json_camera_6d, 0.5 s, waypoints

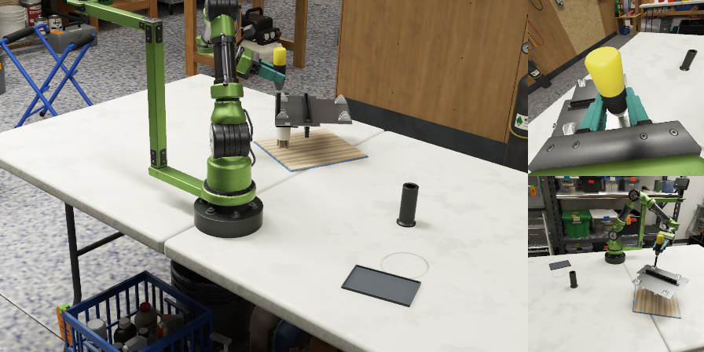R 43 -281 2010, 91 38 17, -1 42 -91, 35. Camera 1618, 3 -90 -43
{"arm": {"position": [0.043, -0.281, 2.010], "rotation": [0.420, -0.822, -0.384, -0.006, 0.421, -0.907], "gripper": 0.035}}

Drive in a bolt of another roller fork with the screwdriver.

{"arm": {"position": [0.044, -0.297, 2.003], "rotation": [0.426, -0.818, -0.386, -0.005, 0.425, -0.905], "gripper": 0.025}}
